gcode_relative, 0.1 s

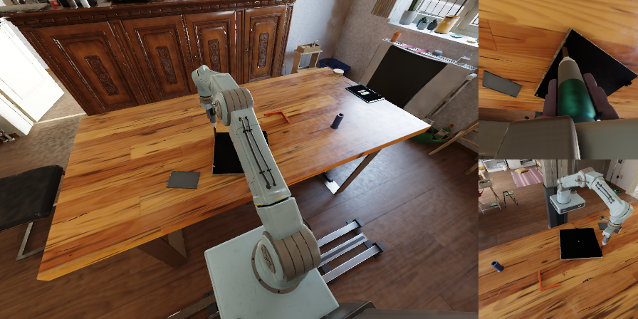R 749 9 183, 1 0 -100, 37 -93 1, 35. Base. Camera 10 155 719, 59 -25 -77, -39 -92 0

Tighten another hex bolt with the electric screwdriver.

G91 G1 X-0.1 Y0.1 Z-0.4 A0.0 B0.0 C0.0 S26.0
